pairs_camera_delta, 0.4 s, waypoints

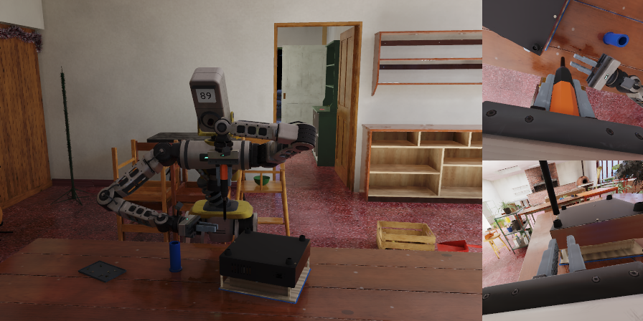R -104 256 1546, 96 6 -26, -26 20 -94, 16. L -62 81 1500, 1 98 21, -100 -1 7, 27. Base. Camera 702, -1 -98 -21

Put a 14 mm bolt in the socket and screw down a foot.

R: position x=-77 y=+0 z=+2 rotation rx=+7.7 ry=-1.1 rz=+7.6 grip=-2 | L: position x=+89 y=+2 z=-28 rotation rx=+0.0 ry=+0.0 rz=-0.1 grip=-19 | base forward=+0 left=+0 turn_left=+0.0
